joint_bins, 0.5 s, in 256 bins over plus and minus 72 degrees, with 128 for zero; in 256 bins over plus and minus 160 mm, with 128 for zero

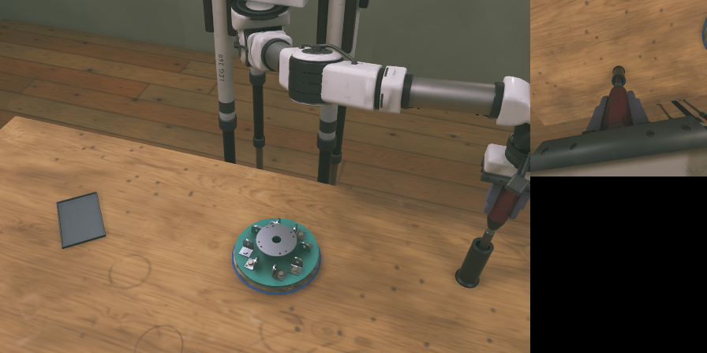R joints -29 109 -95 60 -71 95 89, 559 555 221, -1 1 -100, -1 -100 -1, 31. Torso joints 567. Base. Camera 1236 345 869, -68 -23 -70, -31 95 -1

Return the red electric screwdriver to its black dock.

130 122 124 134 124 120 131 1 128 128 128 128
